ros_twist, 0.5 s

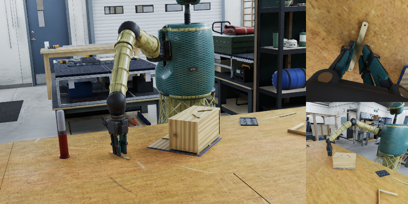R 910 -484 30, 0 0 -100, -60 80 0, 21. Base. Camera 2546 -441 626, -97 7 -22, 8 100 -5

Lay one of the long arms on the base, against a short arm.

twist: {linear: {x: 0.001, y: 0.001, z: -0.017}, angular: {x: 0.01, y: 0.01, z: 0.00}}
gripper: {position: 0.022}
cmd_vel: {linear: {x: 0.000, y: 0.000}, angular: {z: 0.000}}
